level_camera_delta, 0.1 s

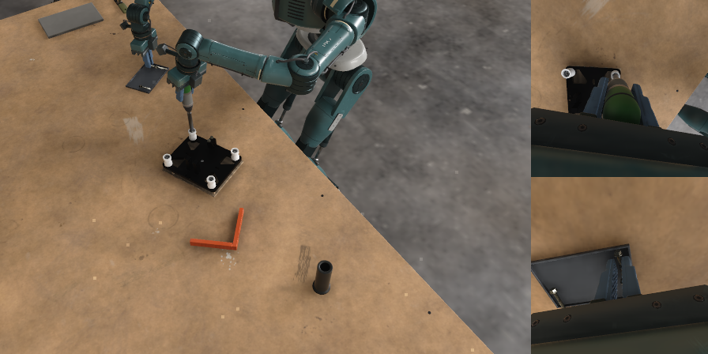R -433 1236 1520, 1 100 0, 34 0 94, 9. L -238 1040 1139, -20 97 16, 65 0 76, 33. Base. Camera 1256, 0 78 62, 100 0 0

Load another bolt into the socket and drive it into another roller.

R499500498500500500510 L500505500501500500468
